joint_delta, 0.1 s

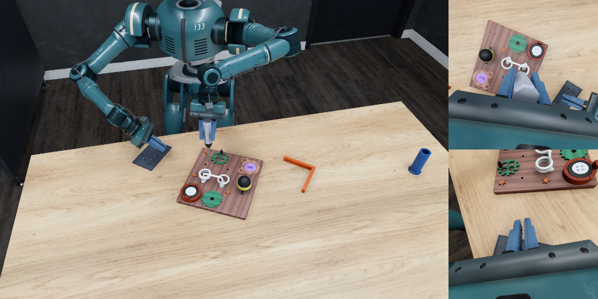R joints 57 40 -73 94 -79 52 -55, 463 -38 76, 0 74 -67, 100 4 4, 6. L joints 113 37 -110 96 -89 72 -121, 547 167 243, 34 0 -94, 0 -100 0, 28. Torso joints 357. Base. Camera 1374 360 1044, -69 -11 -72, -15 99 -1

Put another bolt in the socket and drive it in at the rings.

R572512428571377571651502 L487545491499485486458473 B500500500
